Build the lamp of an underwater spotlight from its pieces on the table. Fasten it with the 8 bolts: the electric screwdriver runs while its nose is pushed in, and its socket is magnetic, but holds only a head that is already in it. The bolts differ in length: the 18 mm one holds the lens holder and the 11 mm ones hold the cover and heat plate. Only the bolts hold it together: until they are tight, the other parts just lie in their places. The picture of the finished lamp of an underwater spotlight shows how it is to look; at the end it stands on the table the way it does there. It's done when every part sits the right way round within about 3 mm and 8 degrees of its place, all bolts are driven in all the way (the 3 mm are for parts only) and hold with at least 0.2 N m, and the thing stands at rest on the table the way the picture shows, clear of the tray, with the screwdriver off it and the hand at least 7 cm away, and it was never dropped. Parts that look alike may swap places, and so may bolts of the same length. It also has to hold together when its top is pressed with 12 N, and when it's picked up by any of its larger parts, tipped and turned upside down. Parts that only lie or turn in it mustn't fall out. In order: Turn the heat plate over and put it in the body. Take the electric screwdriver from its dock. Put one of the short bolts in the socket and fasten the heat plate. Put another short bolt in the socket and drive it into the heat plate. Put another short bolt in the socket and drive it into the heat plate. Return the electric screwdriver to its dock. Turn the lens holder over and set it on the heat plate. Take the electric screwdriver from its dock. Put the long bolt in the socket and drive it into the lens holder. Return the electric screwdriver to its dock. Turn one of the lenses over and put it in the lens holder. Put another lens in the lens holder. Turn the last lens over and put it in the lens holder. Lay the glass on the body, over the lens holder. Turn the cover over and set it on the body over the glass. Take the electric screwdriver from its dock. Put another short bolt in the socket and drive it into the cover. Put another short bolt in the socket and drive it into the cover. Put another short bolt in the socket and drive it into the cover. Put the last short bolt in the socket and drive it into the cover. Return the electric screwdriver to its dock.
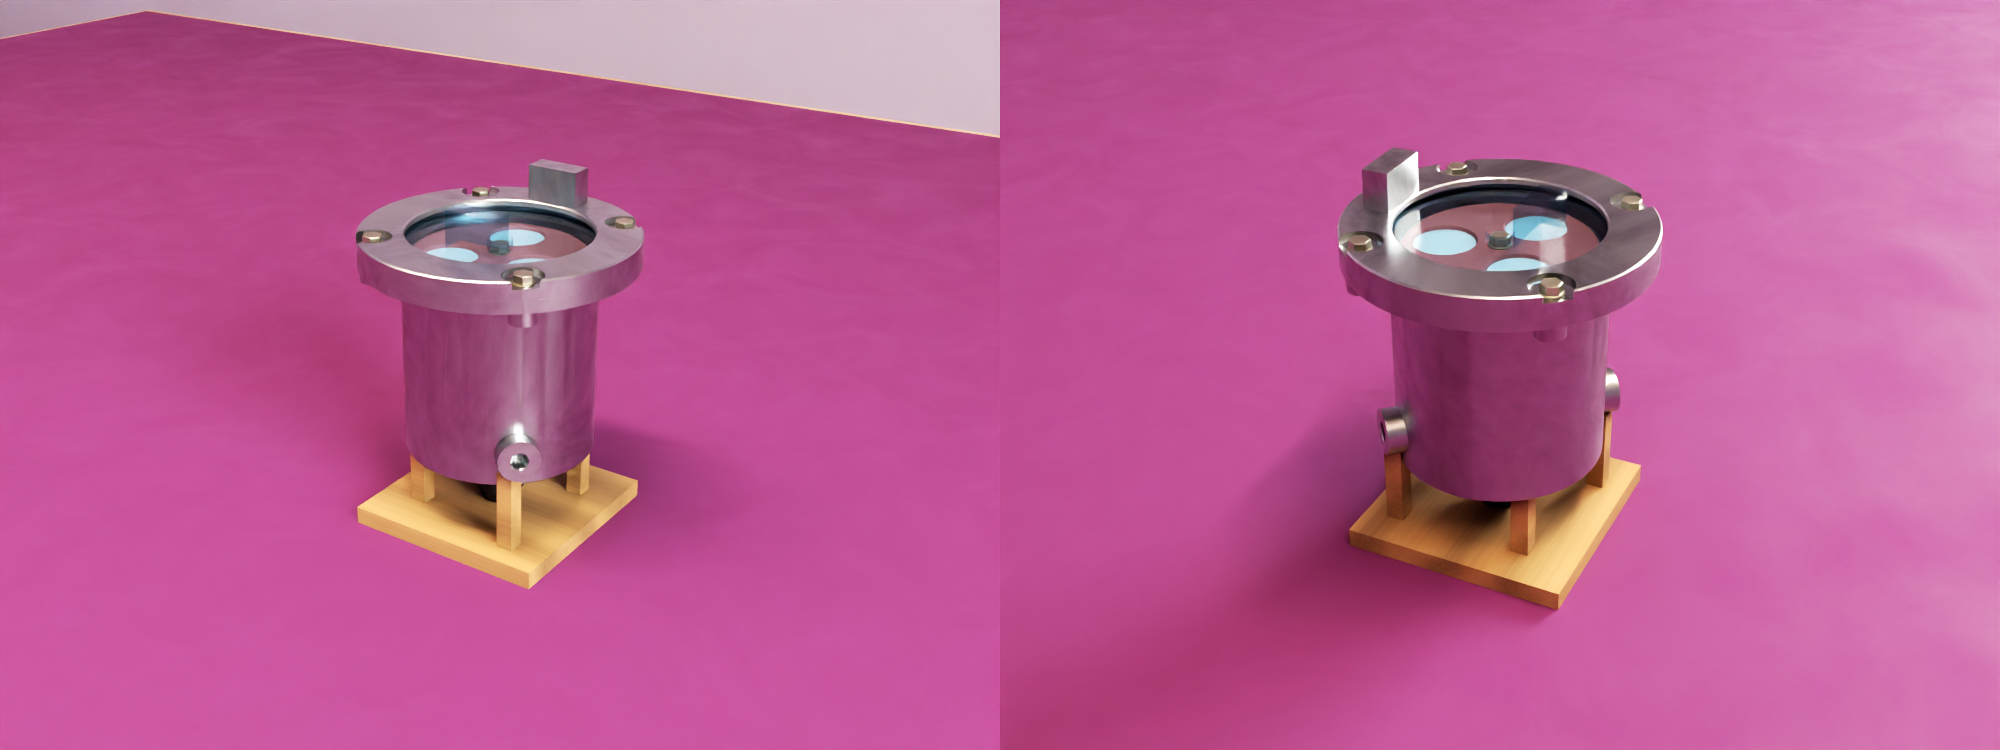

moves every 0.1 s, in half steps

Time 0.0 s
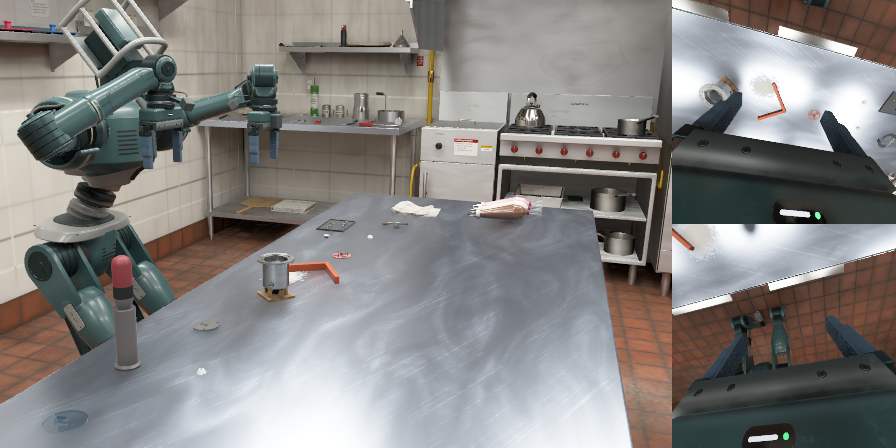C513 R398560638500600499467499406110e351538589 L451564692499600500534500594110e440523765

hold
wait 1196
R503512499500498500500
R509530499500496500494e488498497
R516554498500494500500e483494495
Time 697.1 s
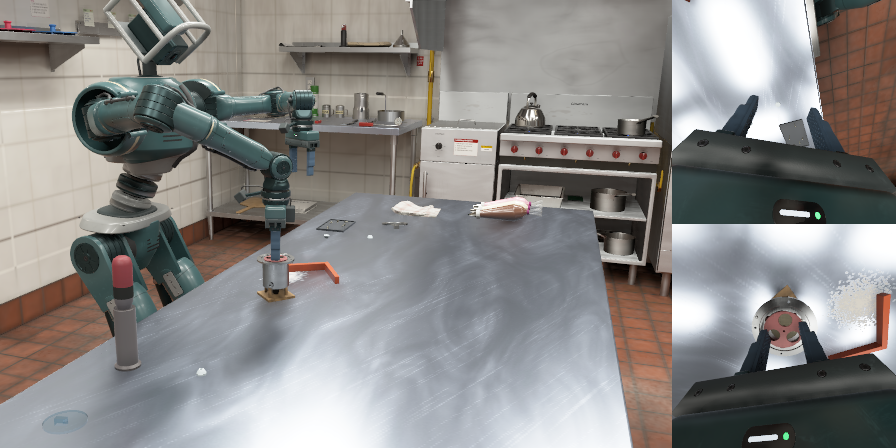C513 R463613633499600500494500600041e406524598 L473583753499600500435499576069e449534824

R500500500500500500494
hold
R500500500500500500493
hold
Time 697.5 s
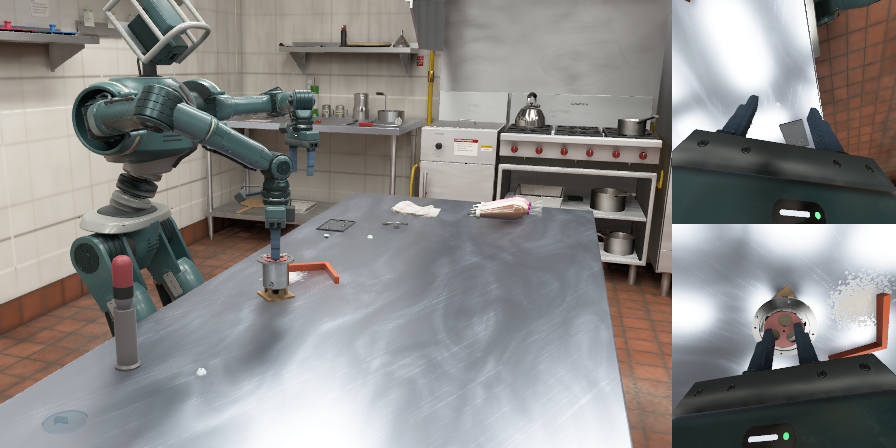C513 R463613633499600500494500600028e406524598 L473583753499600500435499576069e449534824

R500500500500500500496
hold
R500502500
R500504500
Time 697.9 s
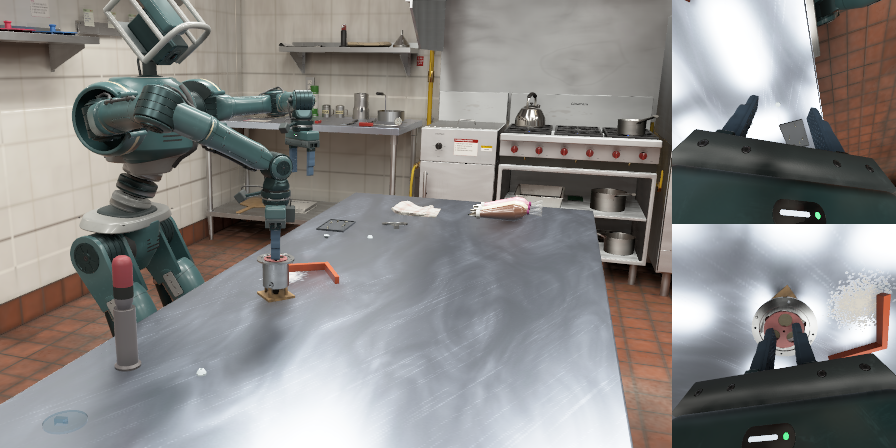C513 R463614633499600500494500600024e406524598 L473583753499600500435499576069e449534824

R500506500
hold
R500500500
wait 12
R498502499
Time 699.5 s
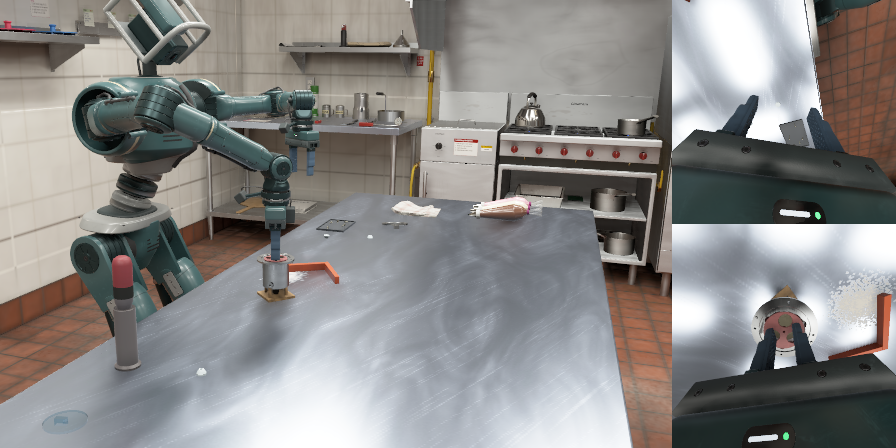C513 R463614633499600500494500600024e406524598 L473583753499600500435499576069e449534824

R498502499500502500500
R499504502
R499504502
R499504502500496500500
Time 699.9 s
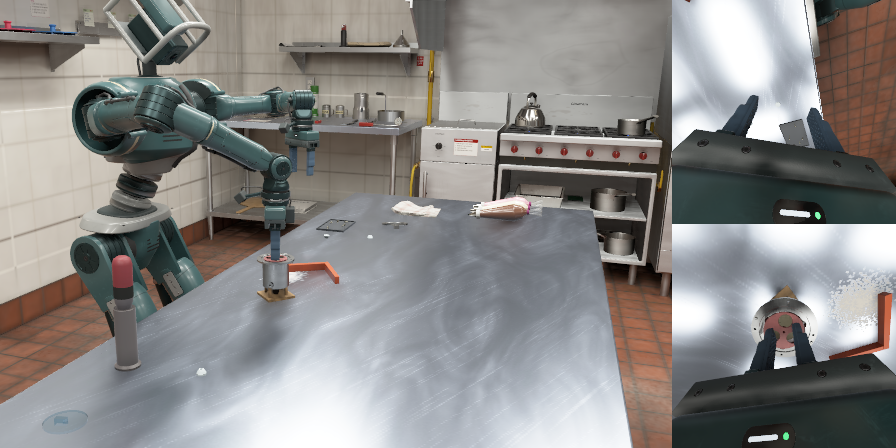C513 R463614633499600500495500600024e407524598 L473583753499600500435500576069e449534824

R497502501502494501500
R499502502502492501500
R502504501
R502504501500500500500
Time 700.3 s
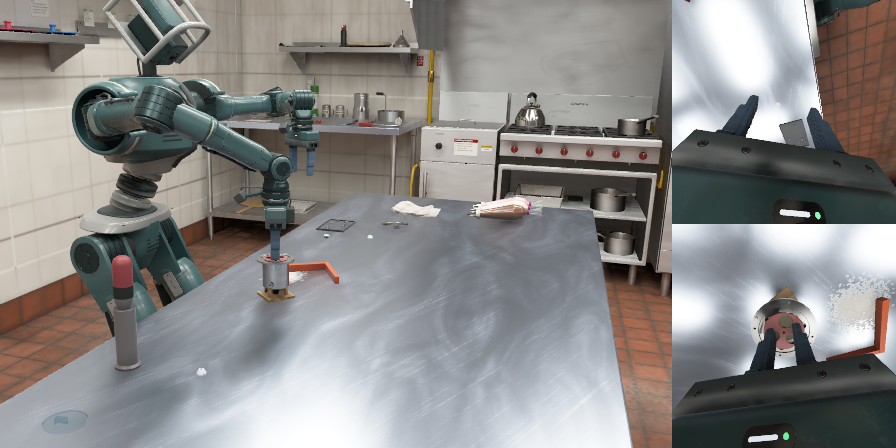C513 R463614633498600500491500600024e407525598 L473582753499600500435500576069e449534824

R501502503500506500500
R499502502500510500500
R500502500501512498500
R501500498501510498500
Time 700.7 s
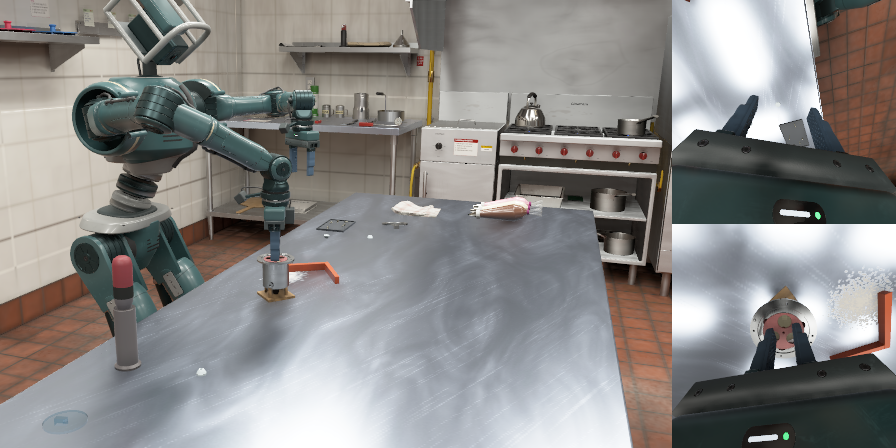C513 R463614633499600500498500600024e407525598 L473583753499600500435499576069e449534824

R501500498500506500500
R502502501500500500500
R501502503500494500500
R499504502500492500500
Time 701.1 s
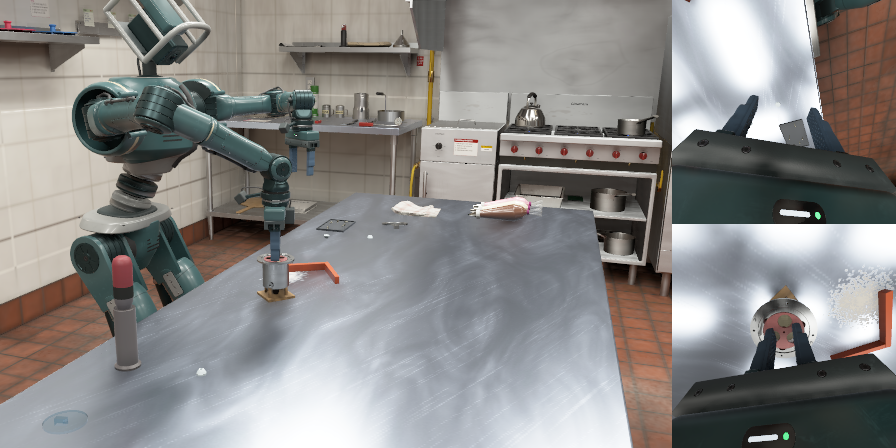C513 R463614633499600500497500600024e407525598 L473582753499600500435499576069e449534824

R500504500500494500500
hold
hold
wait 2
Re479572477
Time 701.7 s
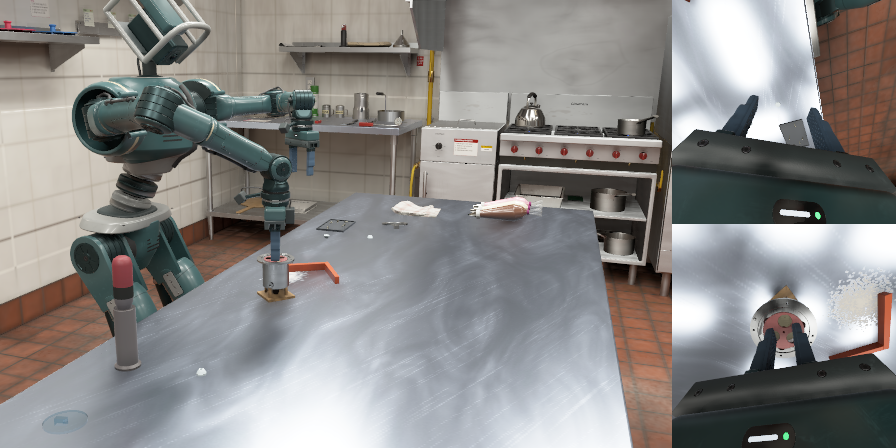C513 R463614633499600500495500600024e407525598 L473583753499600500435500576069e449534824

hold
hold
hold
hold
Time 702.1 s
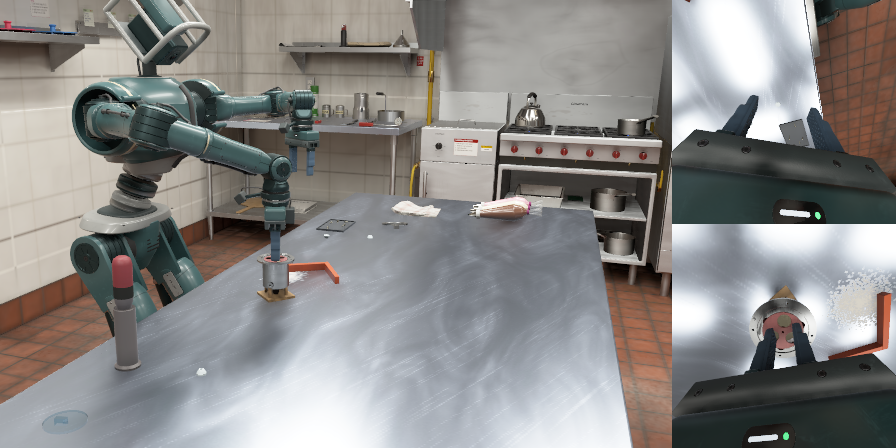C513 R463614634499600500495500600024e404534595 L473583753499600500435500576069e449534824

hold
hold
hold
hold
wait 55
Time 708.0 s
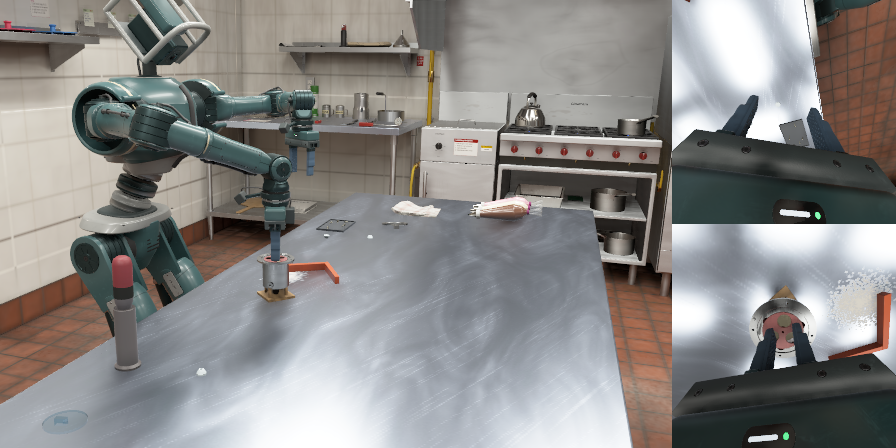C513 R463614634499600500495500600024e404534595 L473583753499600500435500576069e449534824

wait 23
R499502497 L502500501500498500503
R499488497 L505506509500484500500
R500470496500498500505 L512514520500464500493
R491452486500490500500 L520524536500436500493
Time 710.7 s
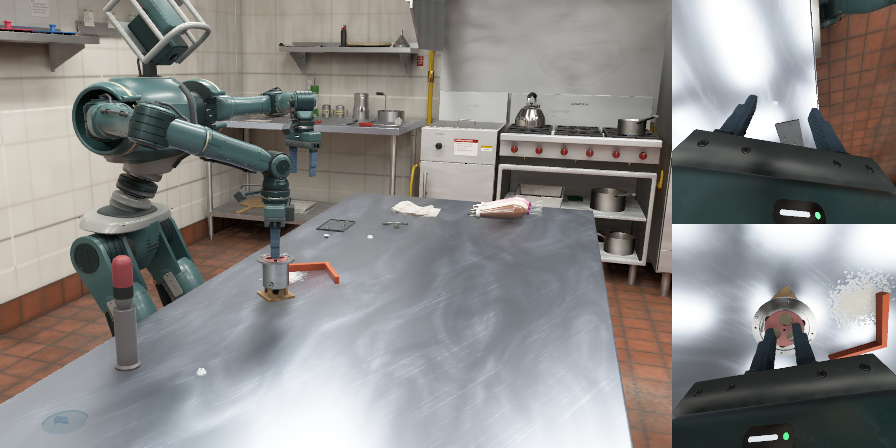C513 R463612633499600500494500600024e403532595 L474584755499600500426499567071e447535825

R478448470500482500507 L526532549500414500500
R465456443500468500500 L529536557500402500493
R454468421500456500505 L532538560500396500493
R446474414502450501500 L535538559500396500500
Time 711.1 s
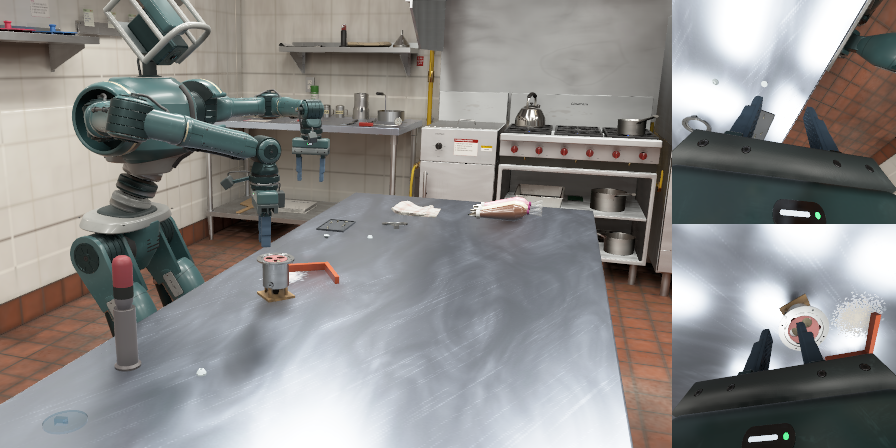C513 R456603622499600500473500596036e392529589 L481591766499600500400499506058e441537830

R442474412500450500505 L536540562500394500493
R444474415500450500500e418492474 L535540559501396498500
R446474414500448500505 L533540556501396498493
R448472415500448500500 L533540556500396500493
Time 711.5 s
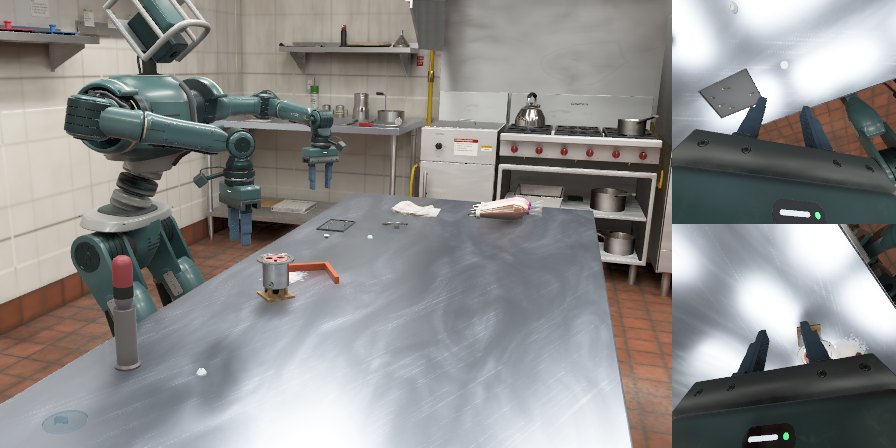C513 R444597604499600500440499580046e374528582 L489599778499600499424499435048e436536833

R446472414499450502505 L531542558500394500493
R447470416499450502500 L531538558502396501493
R447472416500448500505 L533538558502394501493
R449474417500448500500 L536536555501396498493
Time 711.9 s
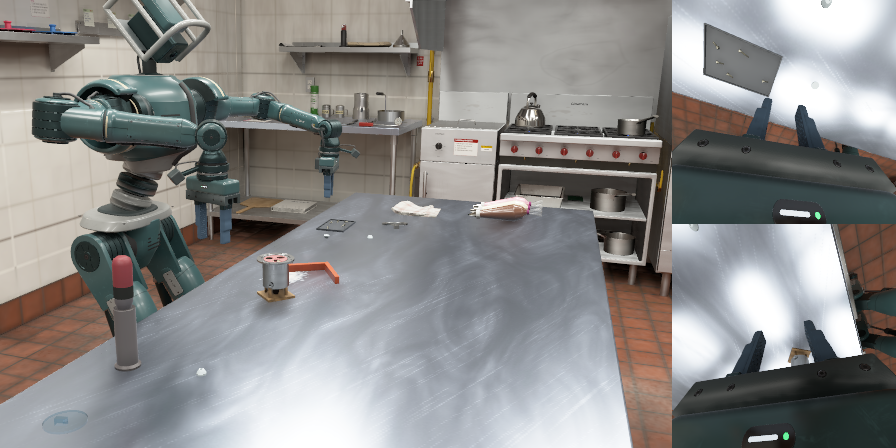C513 R433591586499600500415499553056e359529581 L496608791498600499491499400034e435538834

R448474415500450500505 L537536553501396498493
R446474414500450500500 L536538555501394498493
R447474412498448499505 L534540555500396500493
R449474413498448499500 L526542547500414500493
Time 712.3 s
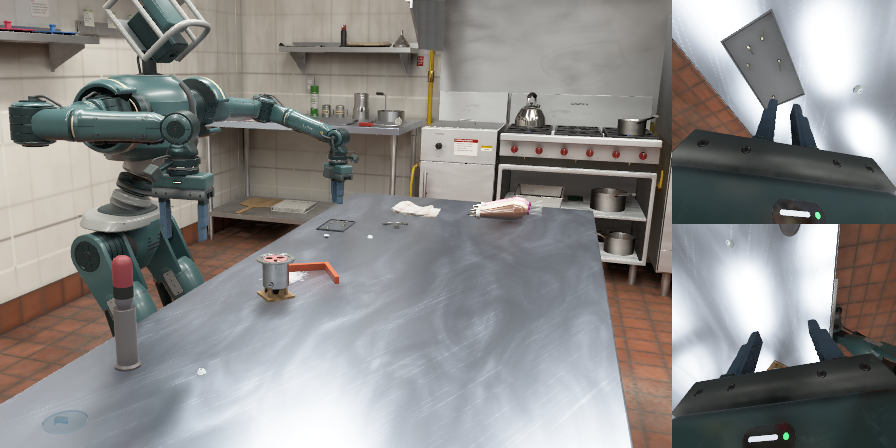C513 R422585568499600500402499519066e348531581 L503616803499600498562499422020e436539833

R447474412499448502504 L520546536500434500494
R446472414499450502500 L512552520501462498500
R444472413500450500505 L505560509
R447474418498452499500 L501552503
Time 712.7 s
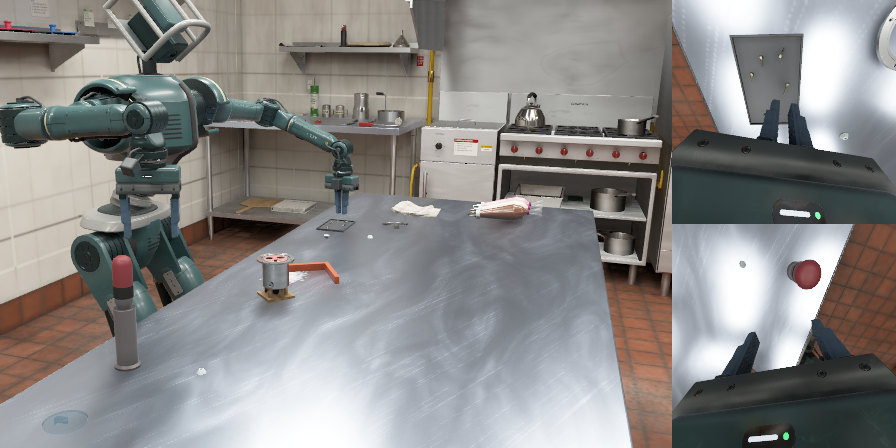C513 R412580552499600500401499487074e344532582 L506625808500600498584499446014e439543831

R453480423498454499500 L499536502e514504493
R465496443499464502500 L500518500500500500500
R478514463499476502500
R490524483 L500500500
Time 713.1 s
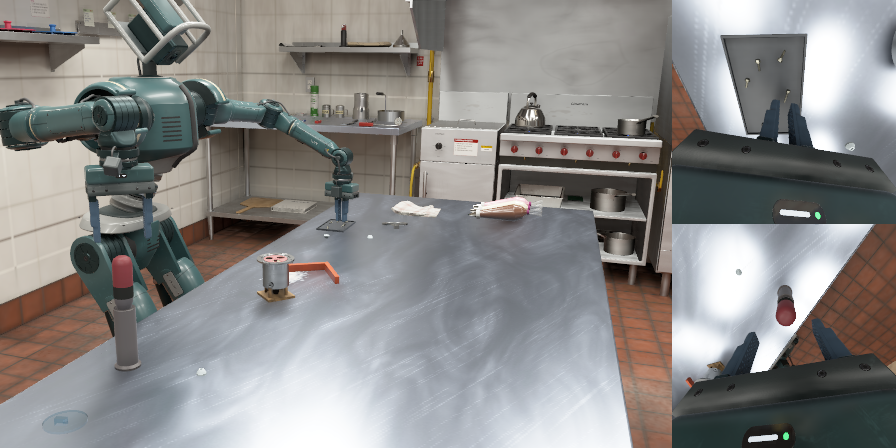C513 R403578538499600500409499458075e344533582 L506632808500600498584499446014e441543829

R496528494498496499504
R500520500
hold
R499502502500502500497
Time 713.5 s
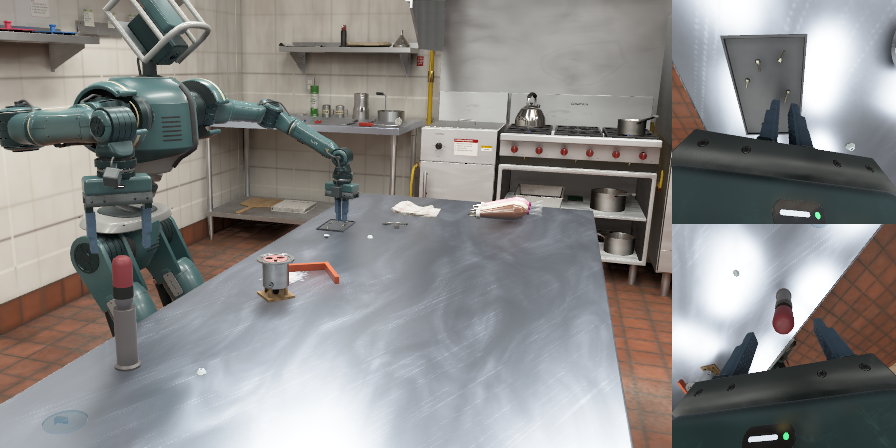C513 R402582537499600499410499456079e343533582 L506632808500600498584499446014e441543829

R500500500
R500500500
hold
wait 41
R500500500500500500494
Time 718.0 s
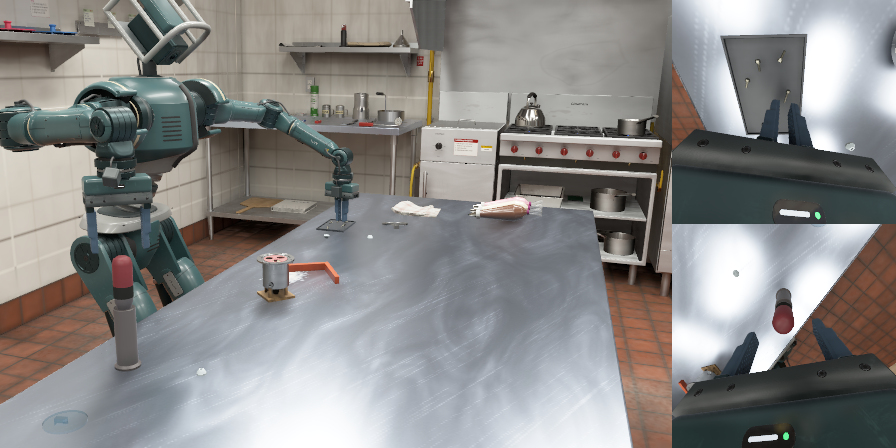C513 R402582537499600499410499457076e343533582 L506632808500600498584499446014e441543829

R500504500
R501508498500500500484
R501514498
R500520500
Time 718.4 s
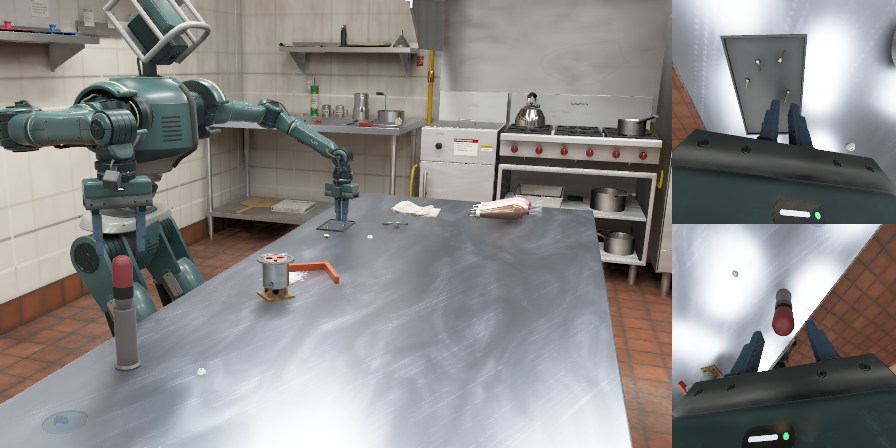C513 R402583537499600499410499457059e343534582 L506632808500600498584499446014e441543829

R500538500
R499558497
R501572498
R500576500
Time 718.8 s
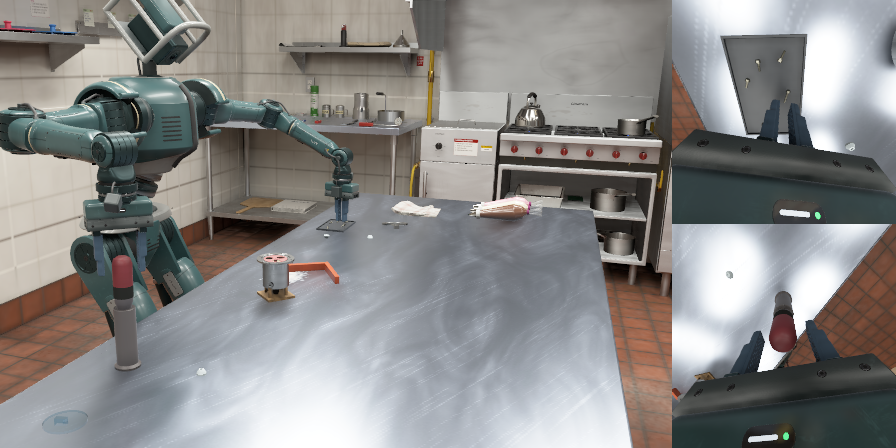C513 R402592537499600499410499457059e343535582 L506632808500600498584499446014e441543829

R499564502
R500544500
R502522501
R500508500
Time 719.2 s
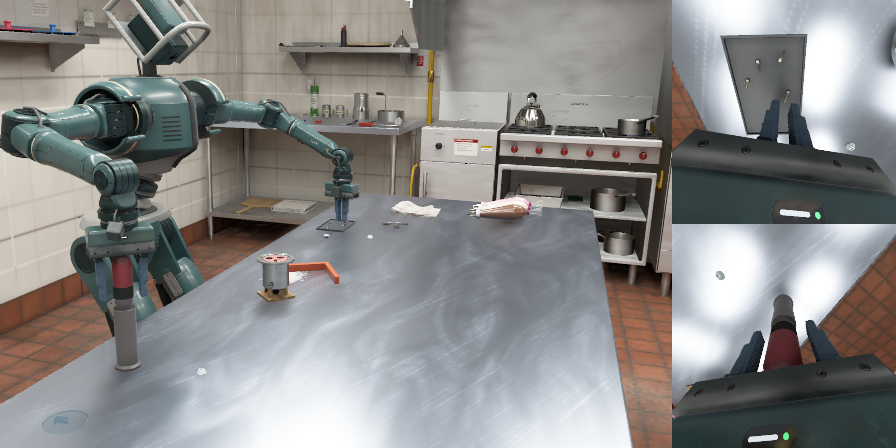C513 R402605537499600499410499457059e344536582 L506632808500600498584499446014e441543829

hold
R500500500500500500460
R500500500500500500460
R500500500500500500460
